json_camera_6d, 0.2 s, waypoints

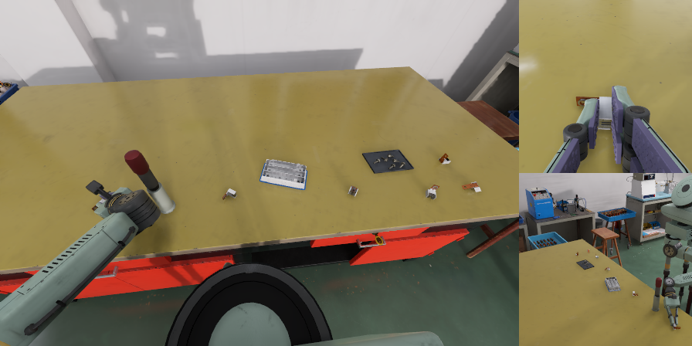R -456 87 604, -77 2 63, 43 -71 56, 12. Base. Camera 554, 0 -63 -77
{"arm": {"position": [-0.456, 0.087, 0.604], "rotation": [-0.460, -0.704, -0.541, 0.434, -0.710, 0.555], "gripper": 0.012}, "base": [0.000, 0.000, 0.000]}

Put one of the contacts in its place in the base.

{"arm": {"position": [-0.456, 0.079, 0.595], "rotation": [-0.460, -0.705, -0.540, 0.434, -0.709, 0.556], "gripper": 0.000}, "base": [0.000, 0.000, 0.000]}
